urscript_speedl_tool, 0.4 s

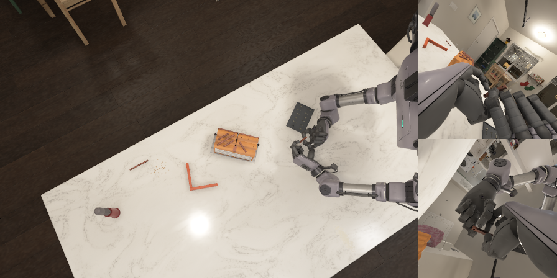R 408 1187 358, -95 -26 -18, 25 -27 -93, 0, tips 16 40 107, 22 55 109, 5 45 62, -12 43 56, -28 40 51. L 407 1219 359, -2 16 99, 100 9 0, 6, tips 15 -31 108, 22 -62 109, 5 -43 74, -11 -40 66, -27 -38 60. Base. Camera 1358, 0 96 29, 100 0 0

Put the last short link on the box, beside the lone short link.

speedl(in_tool([0.000, 0.000, 0.000, 0.00, 0.00, 0.00]), a=5) # right
rq_move(255) # right
set_thumb([0.000, 0.000, 0.000]) # right
set_index([0.000, 0.000, 0.000]) # right
set_middle([0.000, 0.000, 0.000]) # right
set_ring([0.000, 0.000, 0.000]) # right
set_little([0.000, 0.000, 0.000]) # right
speedl(in_tool([0.000, 0.000, 0.000, 0.00, 0.00, 0.00]), a=5) # left
rq_move(255) # left
set_thumb([0.000, -0.016, 0.001]) # left
set_index([0.001, 0.010, 0.000]) # left
set_middle([0.000, 0.000, 0.000]) # left
set_ring([0.000, 0.000, 0.000]) # left
set_little([0.000, 0.000, 0.000]) # left
set_base([0.000, 0.000, 0.000])
